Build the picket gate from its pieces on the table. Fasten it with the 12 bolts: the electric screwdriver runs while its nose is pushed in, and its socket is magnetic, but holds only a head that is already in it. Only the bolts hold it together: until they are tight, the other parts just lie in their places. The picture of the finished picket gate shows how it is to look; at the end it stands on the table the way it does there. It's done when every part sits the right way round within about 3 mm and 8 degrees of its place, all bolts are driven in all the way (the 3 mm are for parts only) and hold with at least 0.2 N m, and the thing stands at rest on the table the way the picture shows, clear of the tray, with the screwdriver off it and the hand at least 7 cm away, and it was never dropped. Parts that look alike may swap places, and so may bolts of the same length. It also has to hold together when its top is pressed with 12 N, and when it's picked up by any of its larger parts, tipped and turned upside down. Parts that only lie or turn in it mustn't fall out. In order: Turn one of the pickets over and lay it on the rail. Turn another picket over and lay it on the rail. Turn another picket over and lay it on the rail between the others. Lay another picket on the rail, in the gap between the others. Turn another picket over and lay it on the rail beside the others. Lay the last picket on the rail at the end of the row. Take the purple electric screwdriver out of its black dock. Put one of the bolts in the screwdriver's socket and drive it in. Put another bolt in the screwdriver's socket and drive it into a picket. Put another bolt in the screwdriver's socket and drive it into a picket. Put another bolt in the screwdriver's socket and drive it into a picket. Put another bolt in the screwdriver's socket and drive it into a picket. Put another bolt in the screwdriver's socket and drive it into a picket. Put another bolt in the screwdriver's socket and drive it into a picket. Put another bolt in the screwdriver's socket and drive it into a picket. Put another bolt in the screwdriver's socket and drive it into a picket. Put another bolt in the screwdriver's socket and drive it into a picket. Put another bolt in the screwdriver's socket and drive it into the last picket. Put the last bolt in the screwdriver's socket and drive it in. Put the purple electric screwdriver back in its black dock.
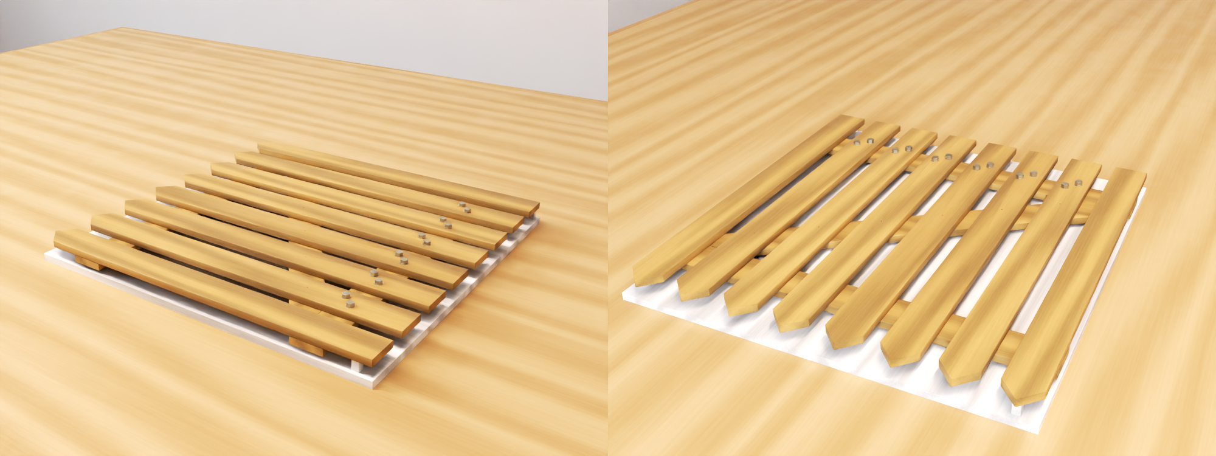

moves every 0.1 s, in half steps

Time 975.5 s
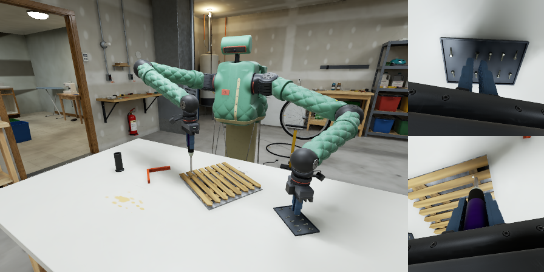C518 R486593479499600500456500590030e410497574 L592632406501600500502500400011e684554491

hold
hold
hold
hold
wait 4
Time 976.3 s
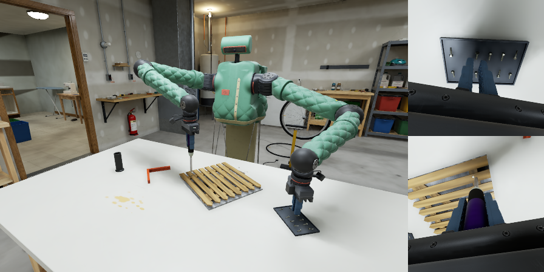C518 R486593479499600500456500590030e410497574 L592632406501600500502500400011e684554491

hold
hold
hold
hold
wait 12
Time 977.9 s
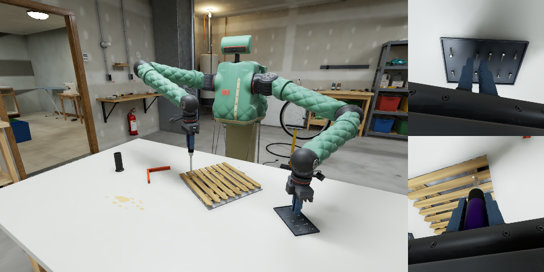C518 R486593479499600500456500590030e410497574 L592632406501600500502500400011e684554491

hold
hold
hold
hold
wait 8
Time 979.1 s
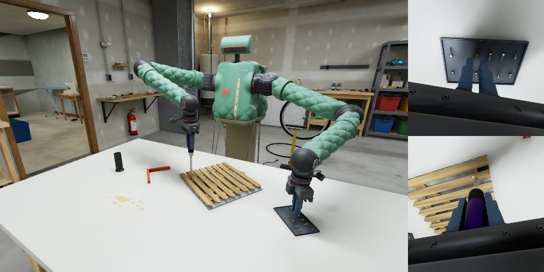C518 R486593479499600500456500590030e410497574 L592632406501600500502500400011e684554491

hold
hold
hold
hold
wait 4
